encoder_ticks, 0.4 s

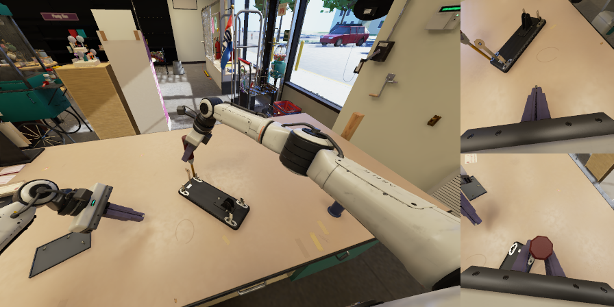R joints 80 2 -73 39 85 -66 -29, 676 33 152, 24 44 -87, 87 -49 0, 30. L joints 36 46 -34 85 -93 80 -81, 498 224 54, 6 -58 -81, -98 10 -15, 2. Torso joints 354. Base. Head -14 40. Camera 152 -21 573, 75 -19 -64, -25 -97 0
2959,2076,1217,2492,3016,1297,1720,30,2453,2571,1656,3010,994,2961,1126,2,354,0,0,2048,1885,2499

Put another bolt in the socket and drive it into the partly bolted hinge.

2953,2077,1216,2496,3013,1305,1722,0,2437,2460,1672,2926,1087,2917,1144,0,353,0,0,2048,1885,2499
